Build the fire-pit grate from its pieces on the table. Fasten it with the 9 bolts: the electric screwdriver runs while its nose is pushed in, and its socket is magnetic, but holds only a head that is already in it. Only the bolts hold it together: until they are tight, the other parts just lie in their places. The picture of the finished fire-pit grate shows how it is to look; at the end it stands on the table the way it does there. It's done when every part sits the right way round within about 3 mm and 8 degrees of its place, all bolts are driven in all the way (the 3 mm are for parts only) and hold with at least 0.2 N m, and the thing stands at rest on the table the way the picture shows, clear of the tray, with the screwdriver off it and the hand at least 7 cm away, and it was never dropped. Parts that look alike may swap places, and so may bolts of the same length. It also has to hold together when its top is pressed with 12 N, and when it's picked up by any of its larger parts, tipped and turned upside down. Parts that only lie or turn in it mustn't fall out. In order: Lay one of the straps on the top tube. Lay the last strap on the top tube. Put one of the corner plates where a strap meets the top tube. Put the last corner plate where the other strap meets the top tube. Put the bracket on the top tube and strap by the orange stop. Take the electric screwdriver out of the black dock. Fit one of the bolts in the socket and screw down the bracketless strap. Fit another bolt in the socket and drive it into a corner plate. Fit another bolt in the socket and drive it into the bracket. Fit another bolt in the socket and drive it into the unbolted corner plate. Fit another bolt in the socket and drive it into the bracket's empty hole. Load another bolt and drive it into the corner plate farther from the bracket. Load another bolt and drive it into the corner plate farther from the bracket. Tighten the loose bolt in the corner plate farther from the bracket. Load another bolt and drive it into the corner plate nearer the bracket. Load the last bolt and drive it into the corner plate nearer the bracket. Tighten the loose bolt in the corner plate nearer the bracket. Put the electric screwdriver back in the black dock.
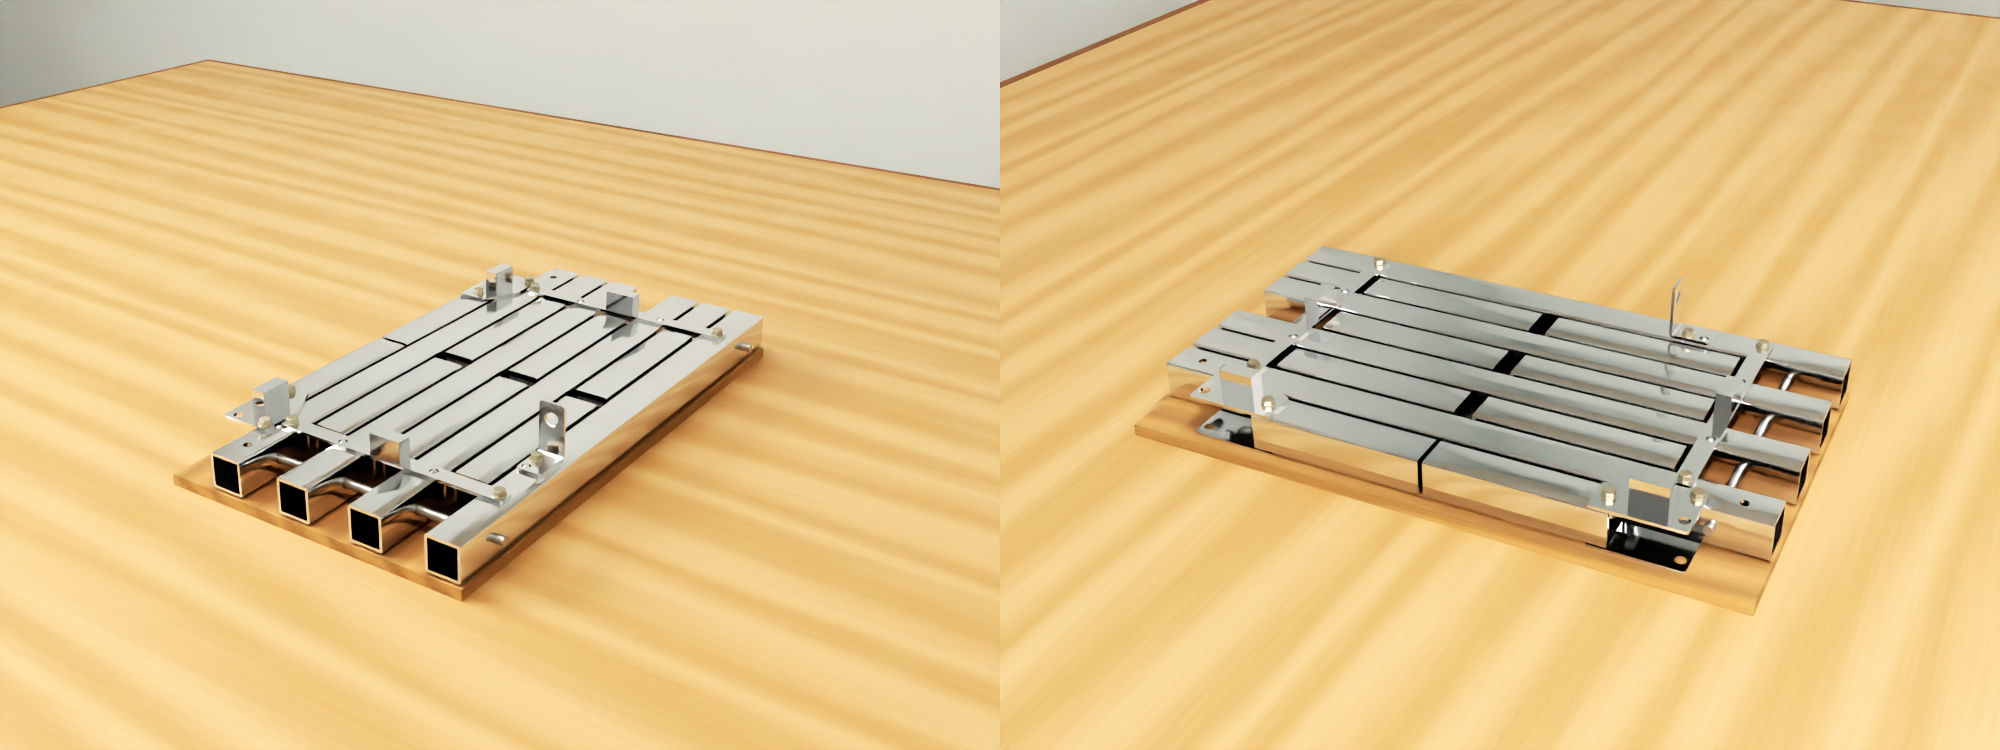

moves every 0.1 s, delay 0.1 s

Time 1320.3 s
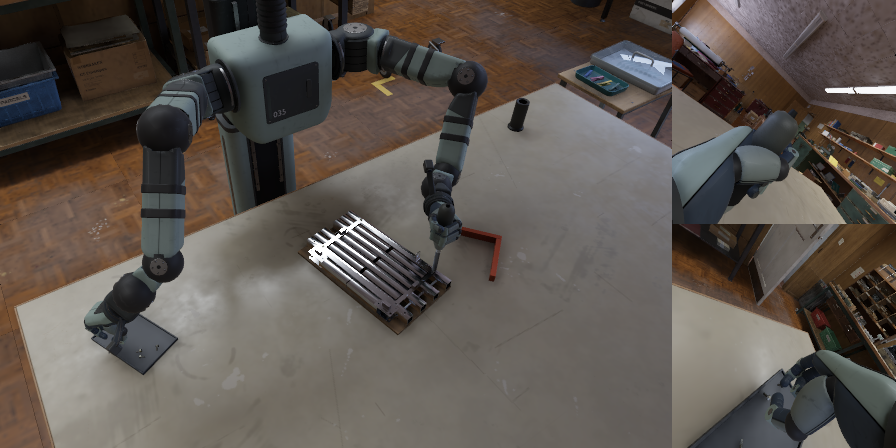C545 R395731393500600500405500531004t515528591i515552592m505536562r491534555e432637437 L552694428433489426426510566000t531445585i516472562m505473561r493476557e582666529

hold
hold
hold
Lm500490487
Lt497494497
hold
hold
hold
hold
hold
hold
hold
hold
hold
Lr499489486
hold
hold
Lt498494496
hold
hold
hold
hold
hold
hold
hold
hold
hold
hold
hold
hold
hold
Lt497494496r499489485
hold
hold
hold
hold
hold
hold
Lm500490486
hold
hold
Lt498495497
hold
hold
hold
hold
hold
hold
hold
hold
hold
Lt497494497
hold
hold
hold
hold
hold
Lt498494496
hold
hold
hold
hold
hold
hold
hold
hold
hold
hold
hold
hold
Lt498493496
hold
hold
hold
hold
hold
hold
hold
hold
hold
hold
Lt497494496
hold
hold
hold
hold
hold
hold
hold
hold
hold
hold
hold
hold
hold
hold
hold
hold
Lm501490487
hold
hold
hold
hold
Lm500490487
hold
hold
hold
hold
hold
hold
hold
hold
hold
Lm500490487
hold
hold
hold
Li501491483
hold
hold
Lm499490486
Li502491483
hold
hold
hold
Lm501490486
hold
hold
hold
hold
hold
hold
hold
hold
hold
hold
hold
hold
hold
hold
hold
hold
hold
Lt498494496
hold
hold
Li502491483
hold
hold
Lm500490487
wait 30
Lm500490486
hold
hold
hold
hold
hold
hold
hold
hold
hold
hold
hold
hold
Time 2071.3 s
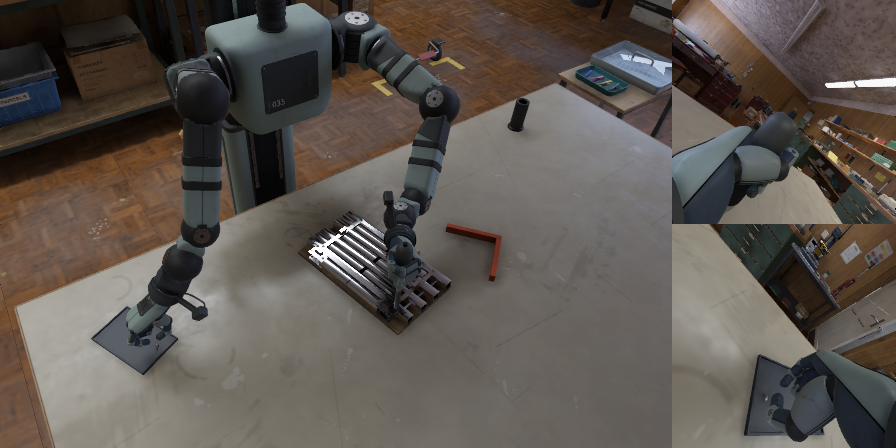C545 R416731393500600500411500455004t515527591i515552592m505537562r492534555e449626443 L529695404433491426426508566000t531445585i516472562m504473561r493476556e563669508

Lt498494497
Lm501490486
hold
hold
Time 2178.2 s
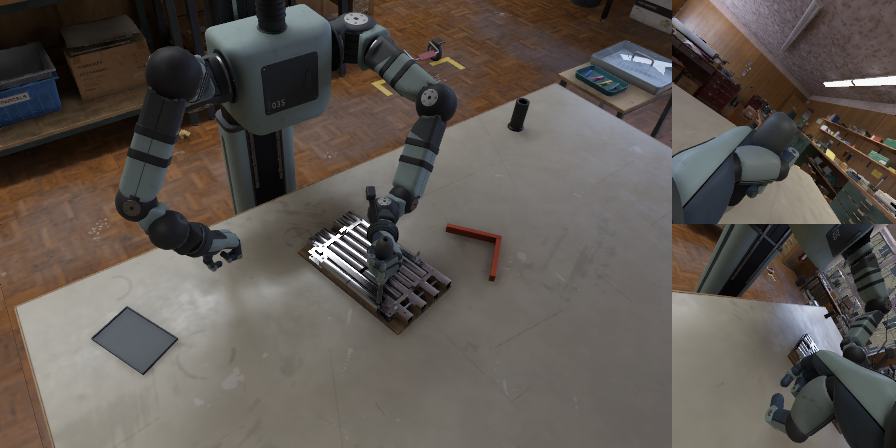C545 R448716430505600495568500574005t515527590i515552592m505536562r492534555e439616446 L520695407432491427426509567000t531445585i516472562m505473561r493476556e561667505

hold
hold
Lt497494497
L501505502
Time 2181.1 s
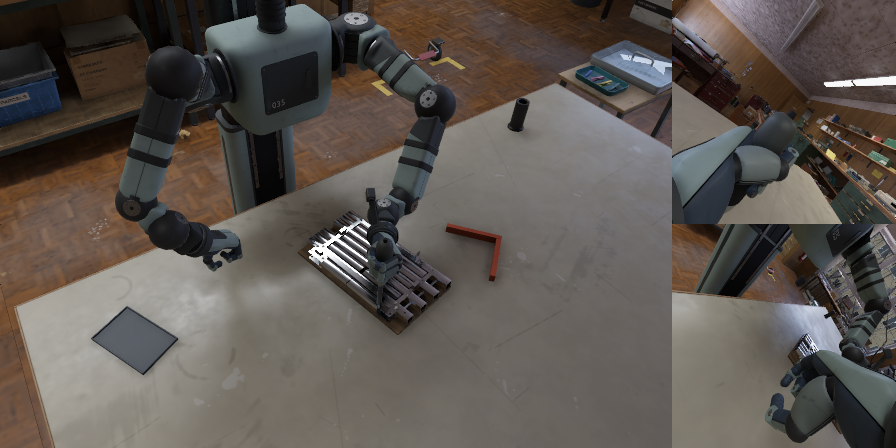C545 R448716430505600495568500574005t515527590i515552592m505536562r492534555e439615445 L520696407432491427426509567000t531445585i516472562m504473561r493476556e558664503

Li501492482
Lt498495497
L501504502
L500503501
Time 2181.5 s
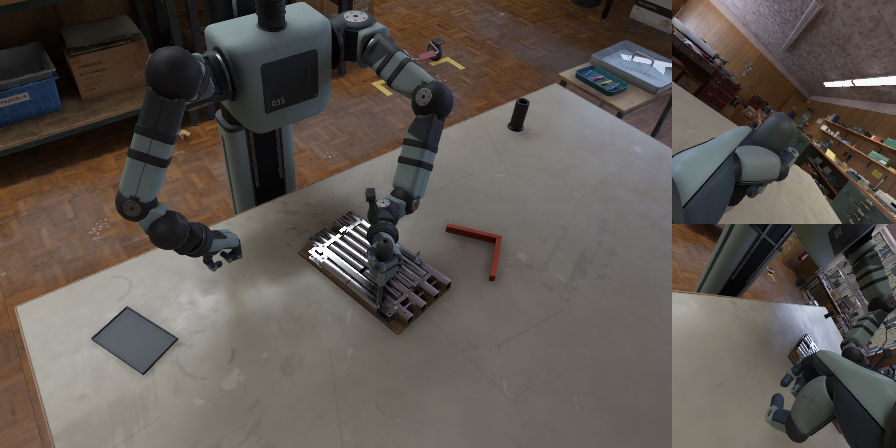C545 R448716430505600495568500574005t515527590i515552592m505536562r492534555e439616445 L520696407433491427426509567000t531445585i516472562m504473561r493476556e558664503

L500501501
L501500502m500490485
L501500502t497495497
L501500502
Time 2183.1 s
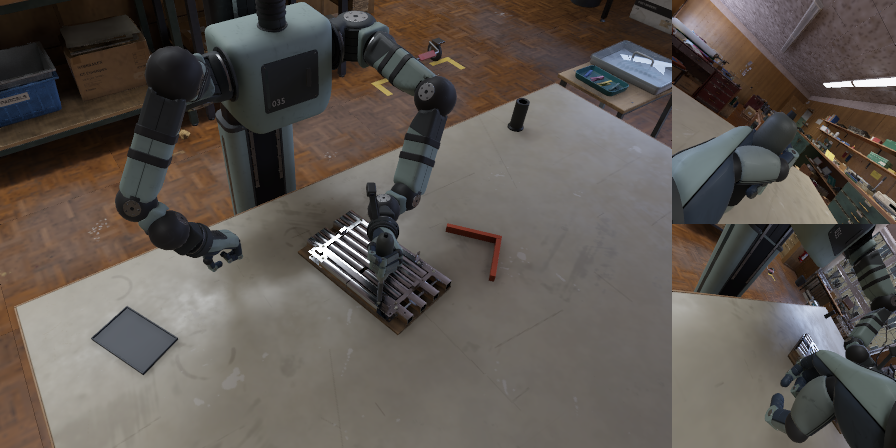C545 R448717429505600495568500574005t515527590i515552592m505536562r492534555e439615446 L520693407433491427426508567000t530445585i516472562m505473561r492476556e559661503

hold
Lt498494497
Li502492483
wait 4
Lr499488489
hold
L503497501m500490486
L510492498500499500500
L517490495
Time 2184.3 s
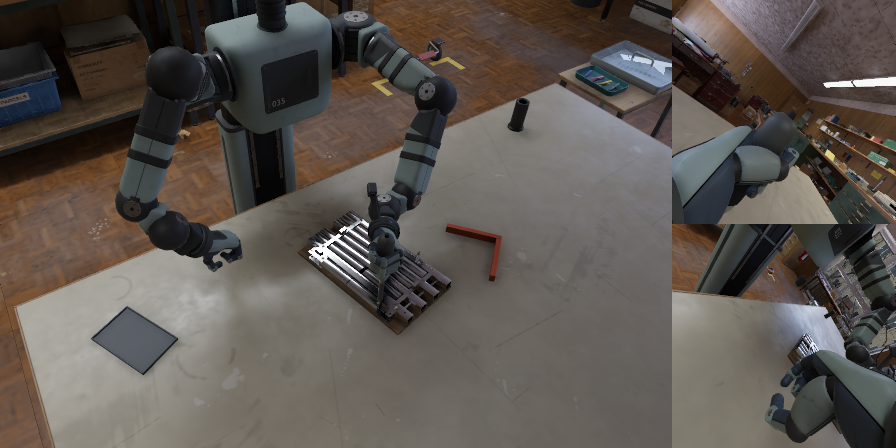C545 R448717429505600495568500574005t515527590i515552592m505536562r492534555e439615446 L522692407433491426426508567000t531445586i516472562m505473561r493476556e560660504

L520494493
L518499494501500501500
L512505497
L506506500t498493496
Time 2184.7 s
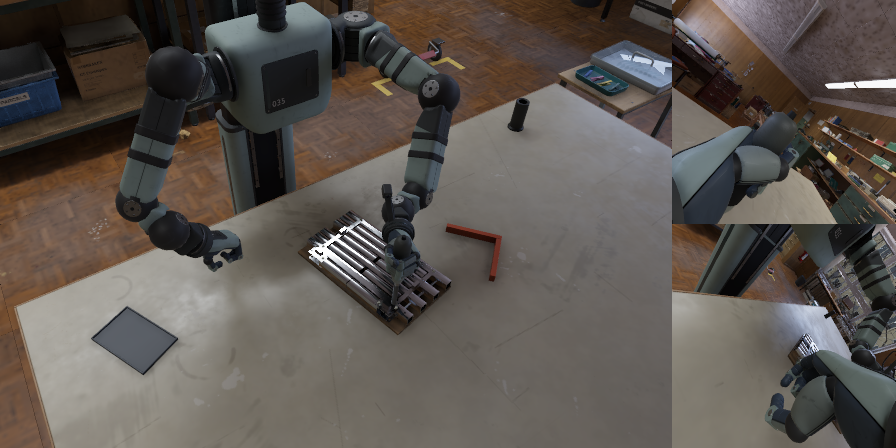C545 R449717429505600495568500574005t515527590i515552592m505536562r492534555e439615446 L529692404433490426425507566000t531445586i516472562m505473561r493476556e561661505

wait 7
Lt498493495
hold
hold
hold
hold
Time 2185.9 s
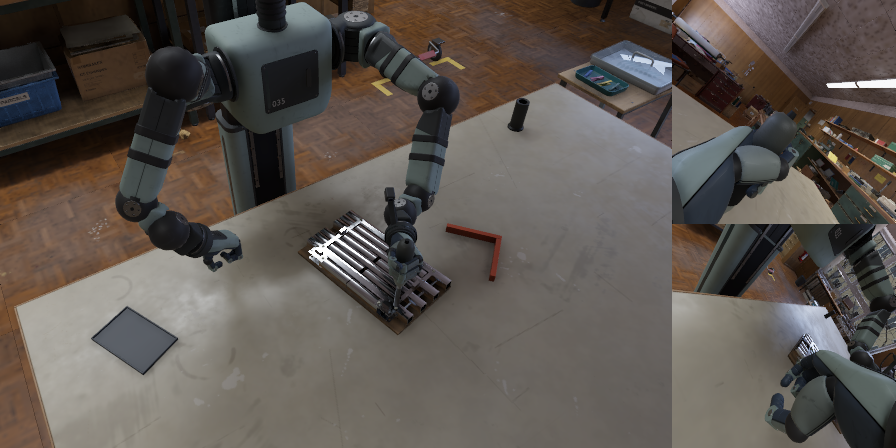C545 R448717429505600495568500574005t515527590i515552592m505536562r492534555e439615446 L529693404433490426425507566000t531445585i516472562m504473561r492476556e561662505

hold
Lt497494496
Lr500488490
hold
hold
Lr499488489
hold
hold
Lt498495497
hold
hold
Lr498488489
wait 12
Lm499490486
hold
hold
Lt497495498m500490486
hold
hold
hold
hold
Lt497494496
Lr499489488
Lm501490486
hold
hold
hold
Lt498494497
hold
Lm500490486
hold
Lr500488489
hold
hold
Lt498494496r499488489
hold
hold
hold
hold
hold
hold
L500499502r498488489
L501501501
L502503501
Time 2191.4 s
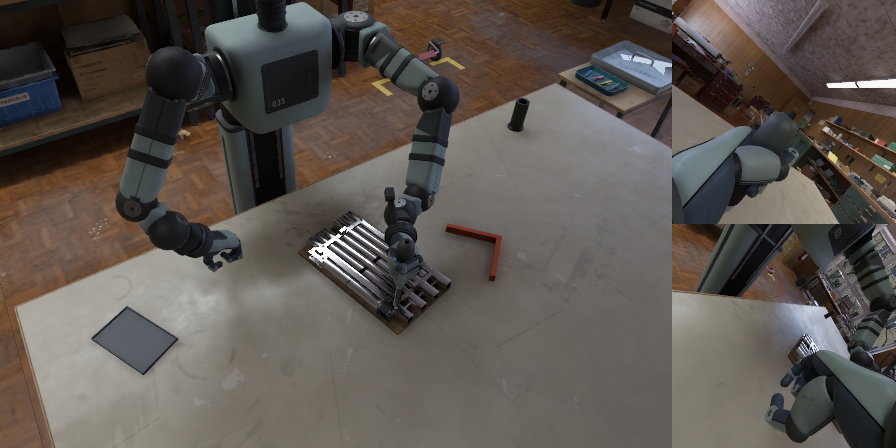C545 R448717429505600495568500574005t515527590i515552592m505536562r492534555e439615446 L529693404433490426425507566000t531445586i516472562m505473561r493476556e561662505

L501503501
Lt497494496
L500501502
L500500502
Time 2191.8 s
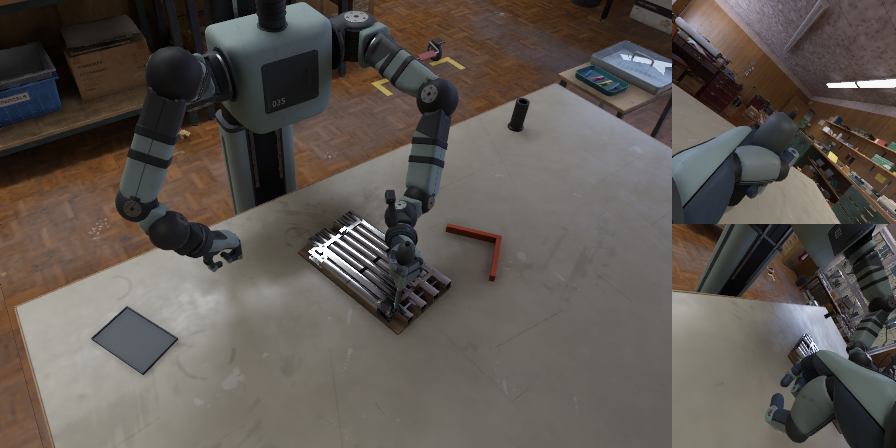C545 R448717429505600495568500574005t515527590i515552592m505536562r492534555e439615446 L529694403433490426425507566000t531445585i516472562m505473561r492476556e561663505

hold
L500500502
Lm499490486
hold
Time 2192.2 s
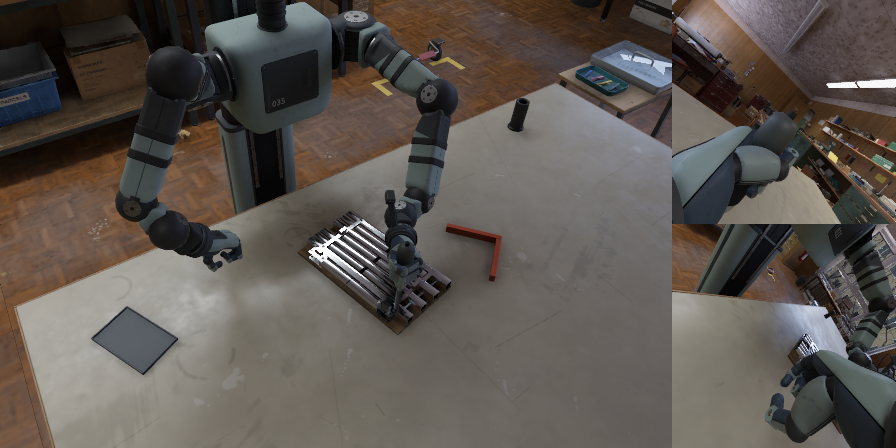C545 R448717429505600495568500574005t515527590i515552592m505536562r492534555e439615446 L529694404433490426425507566000t531445585i516472562m505473561r492476556e561663505

hold
Lm500490486
hold
Lr499488489
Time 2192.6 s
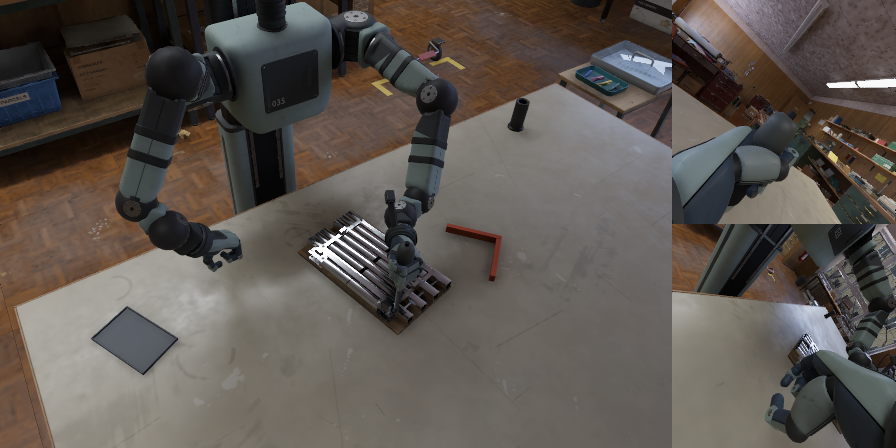C545 R448717429505600495568500574005t515527590i515552592m505536562r492534555e439616446 L529695404433490426425507566000t531445585i516472562m504473561r492476556e561663505

hold
L501502502
L501503502
hold
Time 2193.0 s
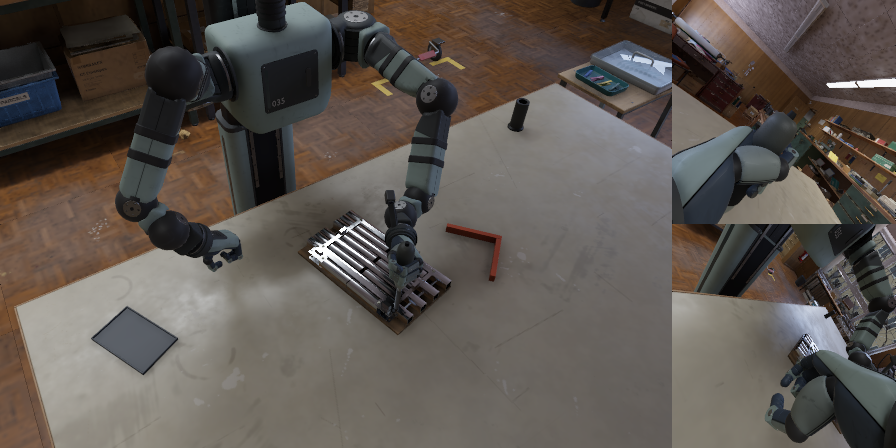C545 R448717429505600495568500574005t515527590i515552592m505536562r492534555e439616445 L529695404433490426425507566000t531445585i516472562m504473561r493476556e561664505

L500503502
Lt498495497
L500504502
hold
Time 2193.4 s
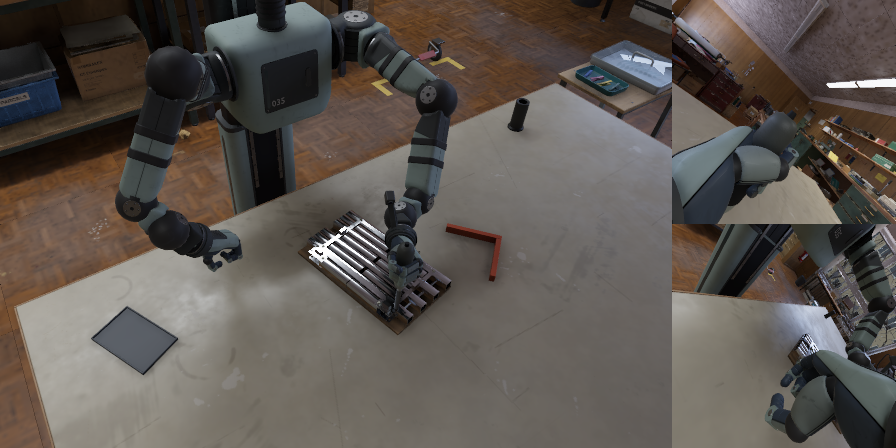C545 R448717429505600495568500574005t515527590i515552592m505536562r492534555e439616445 L529695404433490426425507566000t531445585i516472562m504473561r493476557e561664505

L500503501m501490486
L500503501
L501503501
hold
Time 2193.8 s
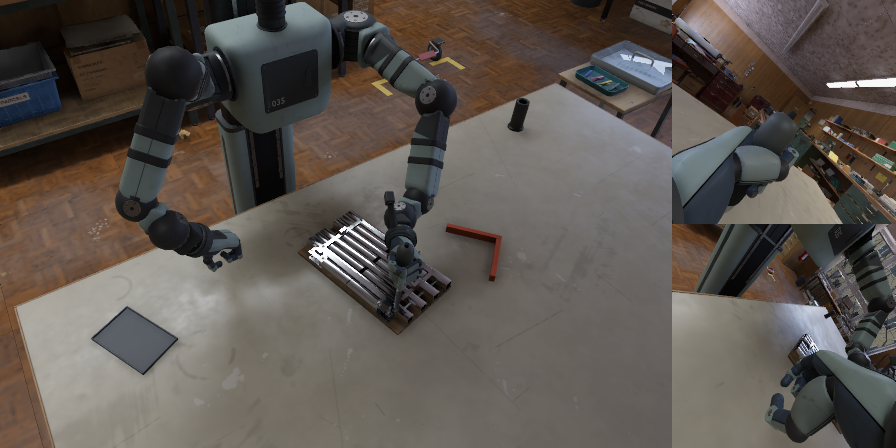C545 R448717429505600495568500574005t515527590i515552592m505536562r492534555e439616445 L529695404433491426425507566000t531445585i516472562m505473561r493476557e561664505

L501503502m500490486
L501504502
L501504502499500500500
hold
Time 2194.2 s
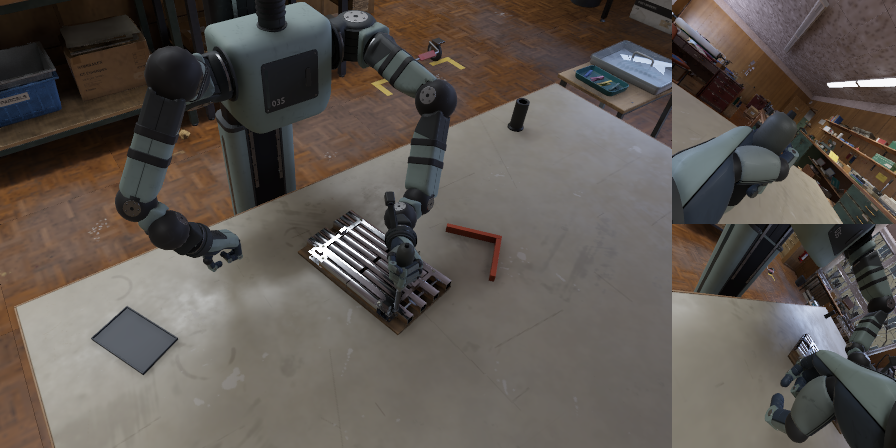C545 R448717430505600495568500574005t515527590i515552592m505536562r492534555e439616445 L529696403433491426425507566000t531445585i516472562m505473561r493476557e560664505

Li501491483
L500503502
hold
L500503502m499490486
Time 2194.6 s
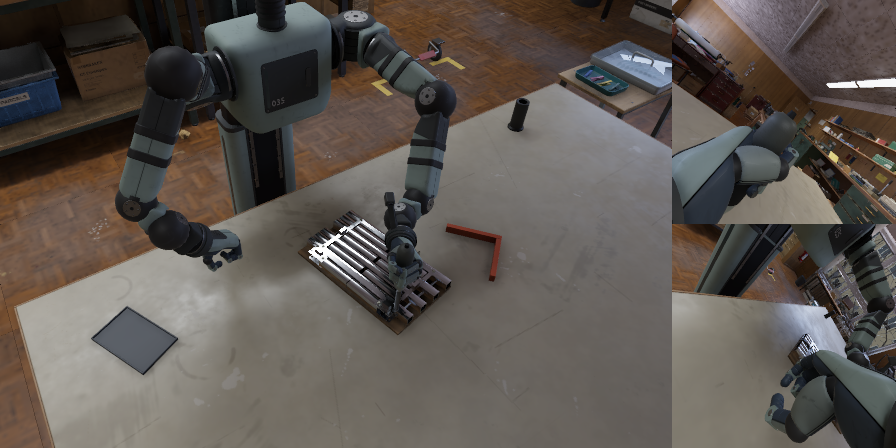C545 R448717429505600495568500574005t515527590i515552592m505536562r492534555e439616445 L529696404434491426425507566000t531445585i516472562m505473561r493476557e560664504

hold
L500504501
L501504501
Lt498494497
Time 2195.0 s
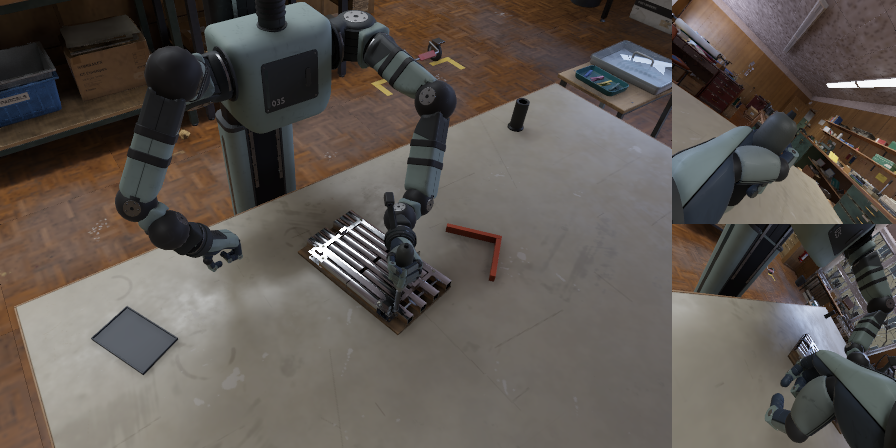C545 R448716430505600495568500574005t515527590i515552592m505536562r492534555e439616445 L529696404434491426425507566000t531445585i516472562m504473561r493476557e560665504

Li502492483r499489488
L502503502
hold
hold
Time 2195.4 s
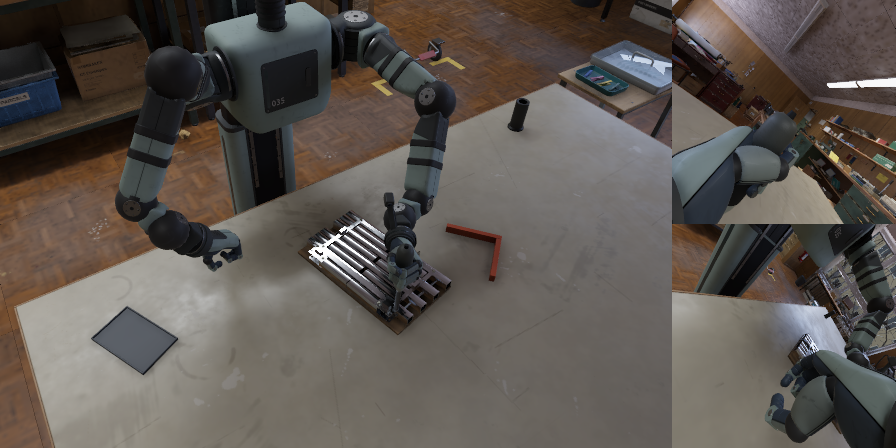C545 R448716429505600495568500574005t515527590i515552592m505536562r492534555e439616445 L529696404434491426425507566000t531445586i516471562m504473562r493476556e560665504

L501504502m500491485
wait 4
Lm501490485
hold
hold
hold
Le492497494
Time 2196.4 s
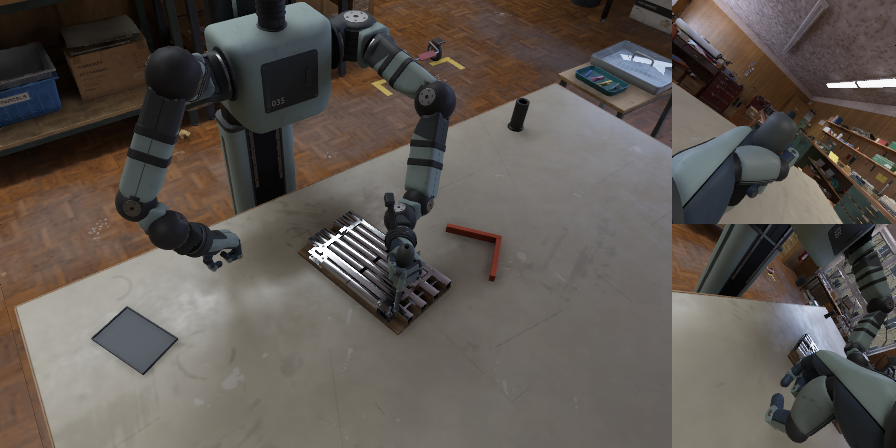C545 R448716430505600495568500574005t515527590i515552592m505536562r492534555e439616445 L529696404434490426425507566000t531445586i516471562m505473561r493476556e560665504

Lm500490485
hold
Lt497494496
L501502502m499490485
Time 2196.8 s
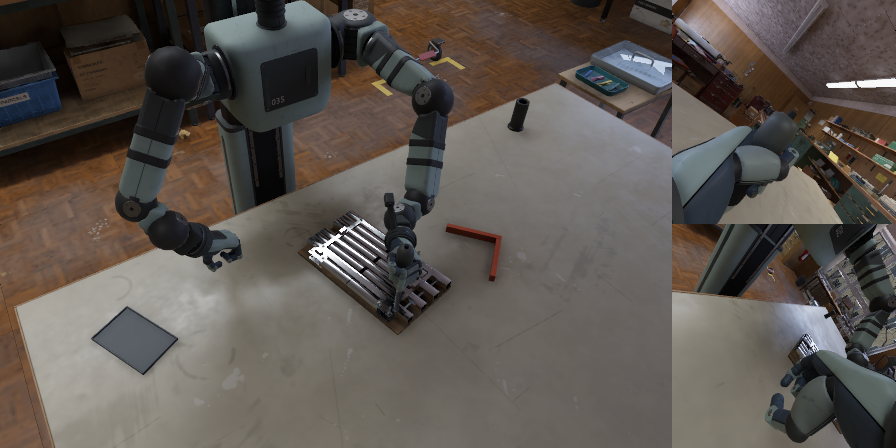C545 R448717429505600495568500574005t515527590i515552592m505536562r492534555e439615445 L529696404433491426425507566000t531445586i516471562m505473561r493476556e559663503

L501500502i501492482
L501499502
L501499502
L501499502
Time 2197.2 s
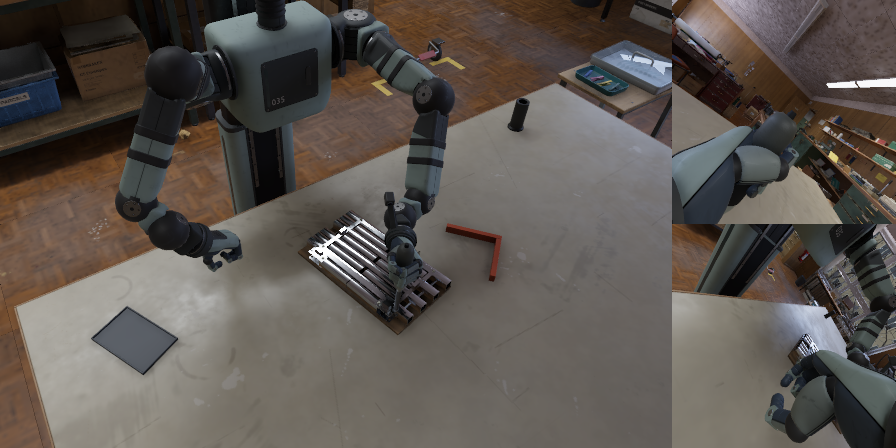C545 R448717429505600495568500574005t515527590i515552592m505536562r492534555e439615445 L529695404434491426425507566000t530445585i516472562m504473561r493476556e559662503

L500498502
L500498502
L500497502
L501496501i502492482
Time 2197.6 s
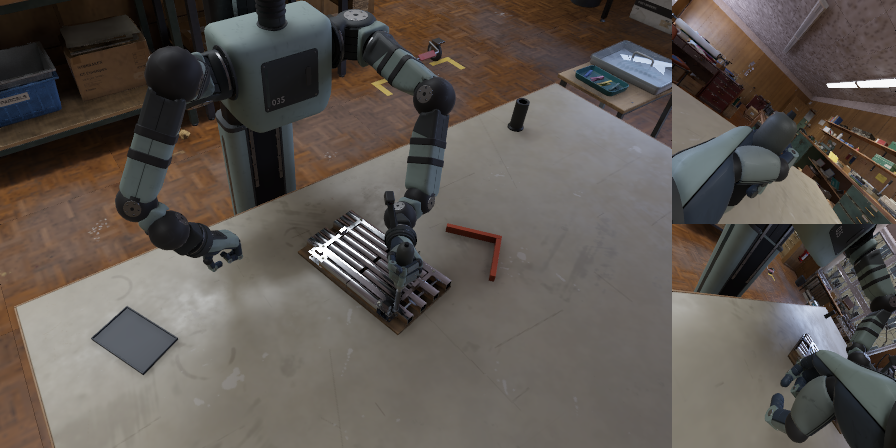C545 R448717429505600495568500574005t515527590i515552592m505536562r492534555e439615445 L529695404433490426425507566000t530445585i516472562m504473561r493476556e559662503

L501494501
L500492502
L500489502m501490485
L500491502
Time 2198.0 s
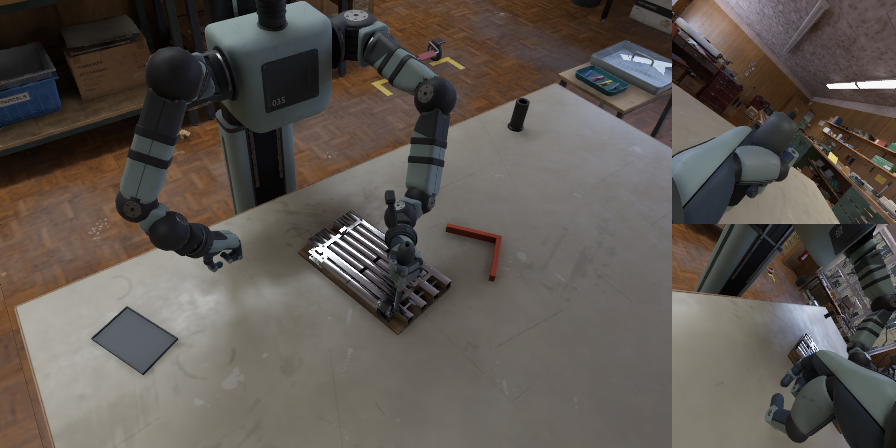C545 R449716429505600495568500574005t515527590i515552592m505536562r492534555e439615445 L529693403434489426425507566000t530445585i516472562m504473561r493476556e559660503

hold
hold
hold
hold
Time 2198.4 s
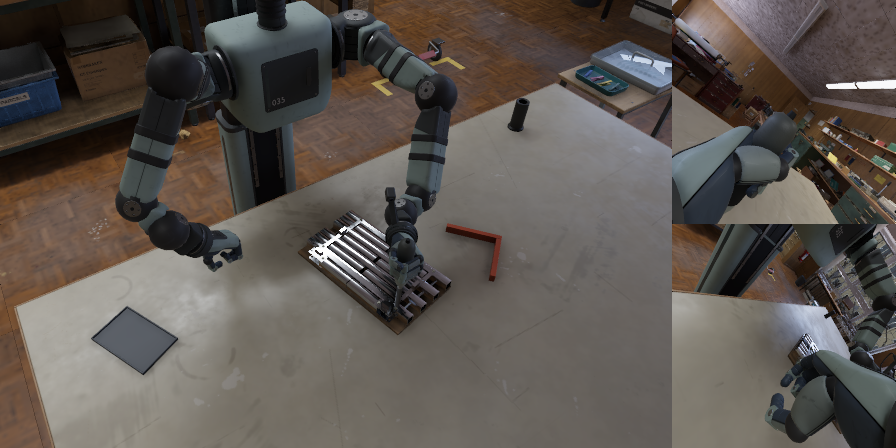C545 R448717429505600495568500574005t515527590i515552592m505536562r492534555e439615445 L529693404433490426425507566000t530445585i516472562m505473561r493476556e560660503

hold
hold
hold
hold
hold
hold
Lm500490486
hold
hold
hold
Lt498495497
Li503492482
hold
hold
hold
Lt498494497
hold
hold
Li502492483m499490486
Lt498494496
Lr499488489
hold
Lm500490486
hold
Li501492482
hold
hold
Lt497494496
hold
Lm501490486
hold
hold
hold
hold
hold
hold
hold
Lm500490486
hold
hold
Li502492483
hold
hold
hold
Lr498488489
hold
hold
hold
hold
hold
hold
hold
Lr499488489
hold
hold
Lm499490486
hold
hold
Lm500490486r499488489
hold
hold
hold
hold
Lt497494497i502492482
hold
Lm501490486
hold
Lr500488489
hold
hold
Lr499488489
hold
Lt498493496
Lm500490486
hold
hold
Lr498488489
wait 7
Lm499490486
hold
hold
hold
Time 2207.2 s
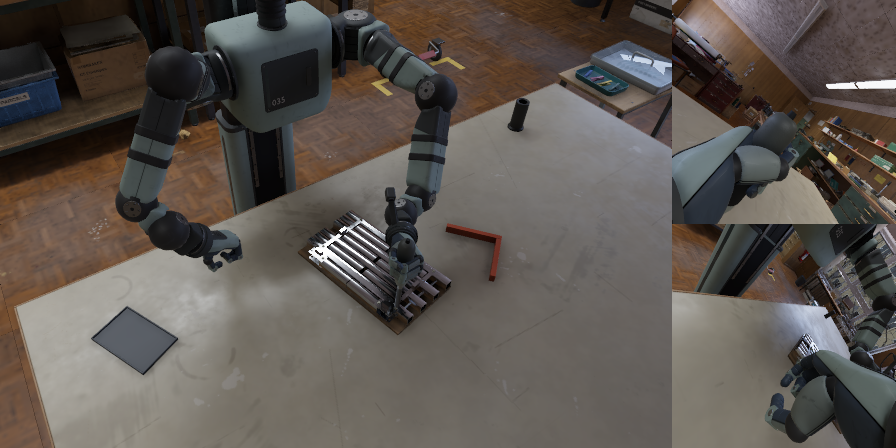C545 R448717429505600495568500574005t515527590i515552592m505536562r492534555e439615445 L529693404433490426425507566000t531445586i516472562m504473561r493476556e560660503

Lm500490486r499488489
hold
hold
hold
hold
Lm501490486
hold
hold
hold
hold
Lt498494495
hold
hold
hold
Lm500490486
hold
hold
Lt498495497
hold
Lt497495498
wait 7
Lm499490486
hold
hold
Lt498494497
Lr500488489
Lm500490486
hold
hold
hold
Lt498494496m501490486r499488489
hold
hold
hold
Lr498489489
hold
hold
hold
hold
Lt497494496m500490486
hold
hold
hold
hold
hold
hold
Lm499490486
hold
hold
hold
hold
Lm500490486
Lt498494497
Lr500488489
Lm501490486
hold
hold
hold
hold
hold
Lr498489488
hold
hold
hold
Lt498494496r499488489
hold
Lm500490486
Li501492483
hold
hold
hold
hold
Lt497494496
hold
Lm499490485
hold
Li502492483
hold
hold
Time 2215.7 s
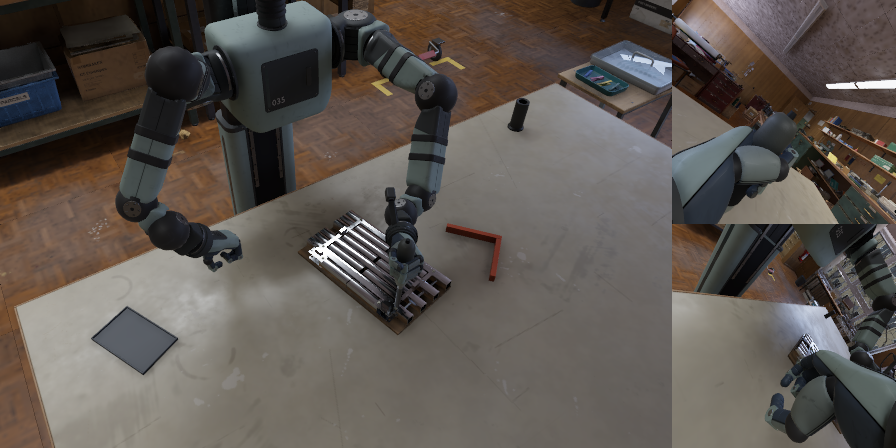C545 R448717429505600495568500574005t515527590i515552592m505536562r492534555e439615445 L529693404433490426425507566000t531445586i517472562m505473561r493476556e560660503

Lm500490486
hold
Lm501490486
hold
Lt498494497
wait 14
Li503492482
hold
Lt498494496
Lm500490486
hold
hold
Lt498494496i502492482
hold
hold
hold
hold
hold
Lm499490486
hold
Li501492483
Lt497494497
hold
hold
Lm500490486r500488490
hold
hold
Lm501490485r499488489
hold
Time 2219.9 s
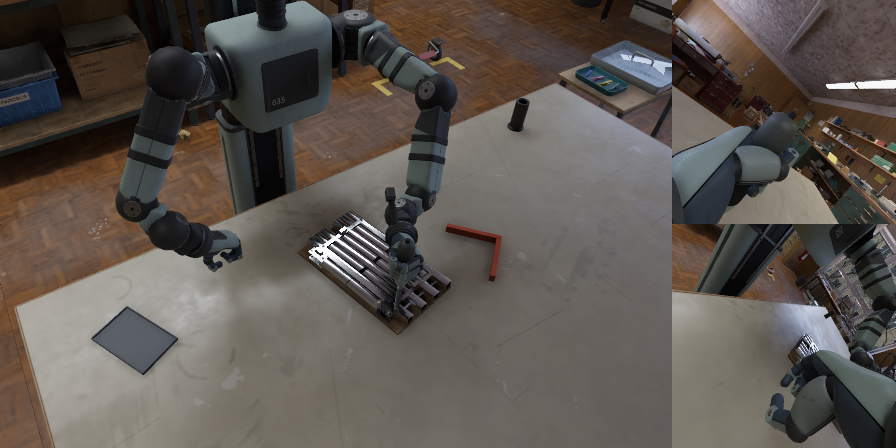C545 R448717429505600495568500574005t515527590i515552592m505536562r492534555e439615445 L529693404433490426425507566000t531445586i516472562m505473561r493476557e560660503

hold
hold
Li502492482
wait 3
L501490503r498489489
L502478505500499500500
L509471515500497500500
L517474528501495499500
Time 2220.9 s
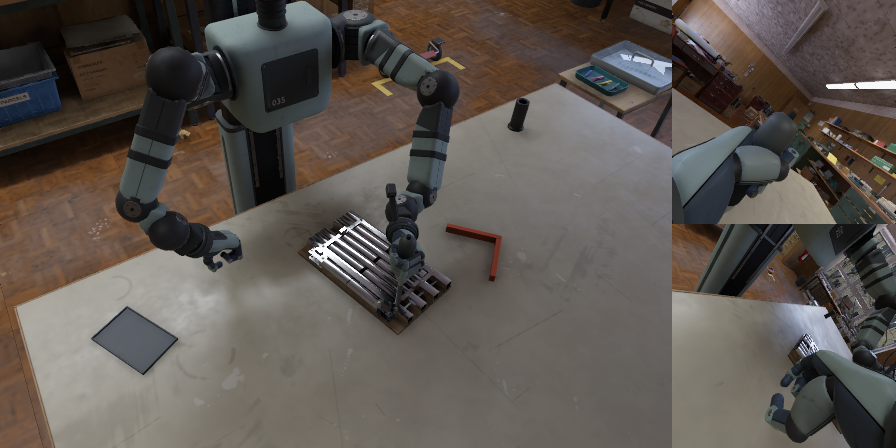C545 R448717429505600495568500574005t515527590i515552592m505536562r492534555e439615445 L530687405434490425425507565000t531445586i516472562m505473561r492476556e562653505

L526480539500493499500
L531485545500492500500
L533488547500491500500m500490485
L532489547500491500500
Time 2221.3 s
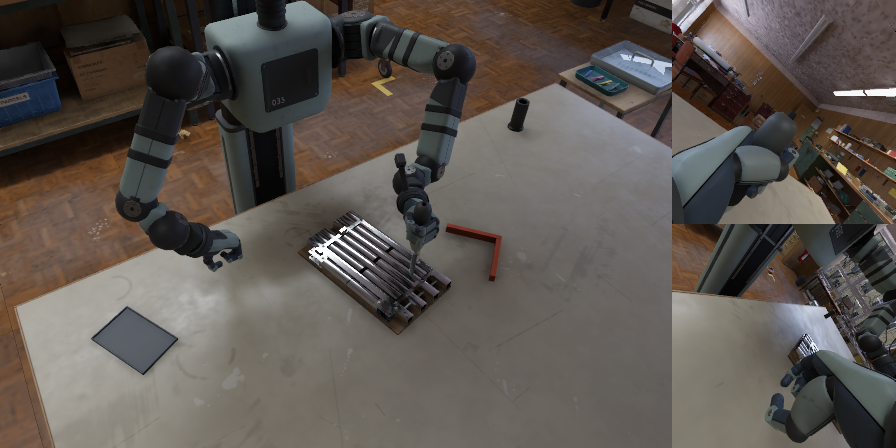C545 R449717429505600495568500574005t515527590i515552592m505536562r492534555e439615445 L543679423444490418417507555000t531445586i516472562m505473561r492476556e572644516

L531491547500490500500
L531492547500489499500e524505535
L532492547500489499500e528516546
Re499503501 L534491547500488500500e528522554
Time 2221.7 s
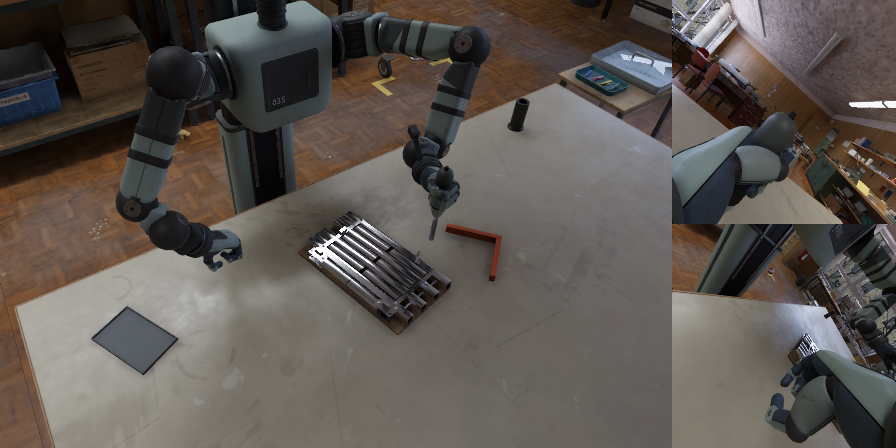C545 R448716429505600495568500574005t515527590i515552592m505536562r492534555e439615445 L555676439456491411410507544000t531445586i516472562m505473561r492476556e583645532

L533490548499488500500e523525558
Re500503501 L529490548499488500500e517527559
R499499501500500500500 L529489548500487500500e511526559
Re499504502 L528493548501486500500r500488489e505526559
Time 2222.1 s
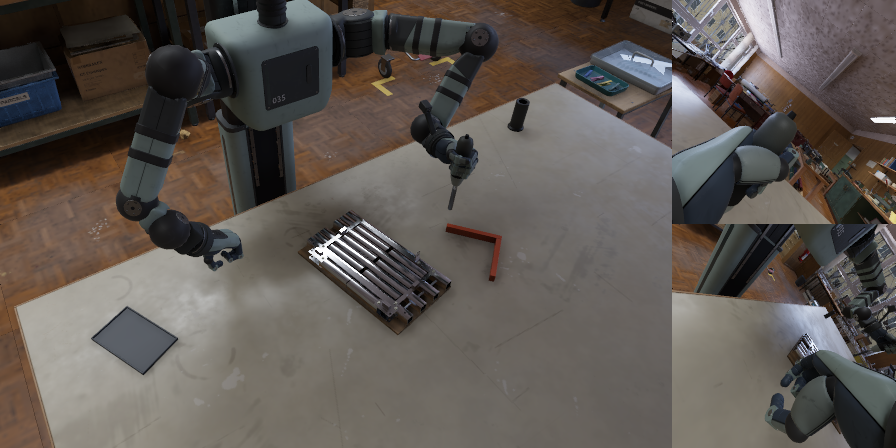C545 R449717430505600495568500574005t515527590i515552592m505536562r492534555e439616445 L569673459473490404404507527000t531445586i516472562m505473561r492476556e590656557

L530488549500486499500e500519557
L528492549500486499500t497494496e495518554
R500498500 L529488548499486499500
L529492548500486500500
